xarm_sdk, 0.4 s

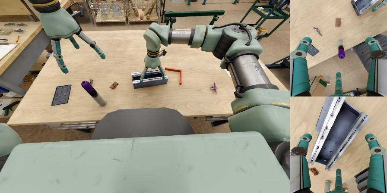R 512 -63 93, 0 0 -100, -99 -13 0, 142, tips 0 -82 147, 71 41 147, -71 41 147. L 432 234 305, 0 0 -100, 0 -100 0, 142, tips 0 82 147, 71 -41 147, -71 -41 147. Base. Camera 92 -2 562, 49 -2 -87, -5 -100 0
right.set_servo_cartesian([512.2, -62.7, 93.2, 179.8, 0.0, -82.4])
right.set_gripper_position(850)
right.move_thumb(0.0, -82.1, 146.8)
right.move_index(70.7, 41.0, 146.9)
right.move_middle(-70.9, 41.0, 146.5)
left.set_servo_cartesian([431.7, 233.8, 304.5, -180.0, 0.1, -0.1])
left.set_gripper_position(850)
left.move_thumb(0.0, 82.0, 146.6)
left.move_index(71.1, -41.0, 146.5)
left.move_middle(-71.1, -41.0, 146.5)
base.move(0.0, 0.0, 0.0)

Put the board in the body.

right.set_servo_cartesian([512.4, -64.0, 121.1, 179.7, -0.1, -82.3])
right.move_index(70.5, 41.4, 146.9)
right.move_middle(-71.0, 41.0, 146.5)
left.set_servo_cartesian([431.9, 233.9, 304.4, -179.9, 0.1, -0.1])
